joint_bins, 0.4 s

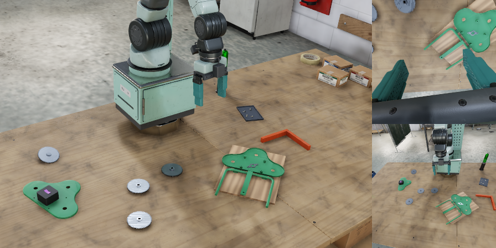R joints -5 9 -6 130 3 34 -9, 362 -30 1052, 12 1 -99, -11 99 0, 88. Camera 1353 -860 1736, -68 51 -52, 57 82 5

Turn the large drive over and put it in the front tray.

169 135 125 145 153 100 56 239
